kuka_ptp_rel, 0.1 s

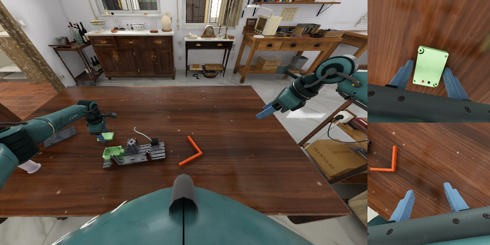R joints 66 71 -55 106 -89 79 -13, 481 -315 260, 30 30 -91, 71 -70 0, 60. L joints 67 42 -84 43 -99 72 -78, 556 455 16, -1 7 -100, -98 -18 0, 60. Torso joints 400. Base. Head 0 45. Camera 111 0 570, 71 0 -71, 0 -100 0

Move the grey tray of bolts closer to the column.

L: PTP_REL {A1 0.18, A2 0.26, A3 -0.04, A4 0.65, A5 -0.08, A6 0.24, A7 0.40}
